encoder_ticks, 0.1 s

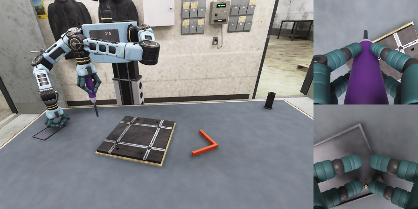R joints 47 46 -80 94 -123 79 79, 417 -232 0, -6 -11 -99, -88 47 0, 6, tips 19 -11 109, 19 11 109, -19 11 109, -19 -11 109. L joints 76 29 -74 109 81 -102 47, 414 59 252, 0 0 -100, -87 50 0, 9, tips 19 13 130, 19 -12 129, -19 -11 129, -19 11 129. Torso joints 740. Base. Camera 1052 589 548, -85 -26 -46, -27 96 -5
2587,2569,1141,3118,651,2944,2950,6,19,-11,109,19,11,109,-19,11,109,-19,-11,109,2914,2374,1201,3283,2970,887,2587,9,19,13,130,19,-12,129,-19,-11,129,-19,11,129,740,0,0,2048

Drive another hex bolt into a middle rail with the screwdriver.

2585,2567,1140,3115,647,2940,2950,6,19,-11,109,19,11,109,-19,10,109,-19,-11,109,2915,2374,1202,3284,2971,886,2588,0,18,1,125,20,8,118,-18,6,121,-18,-6,120,740,0,0,2048
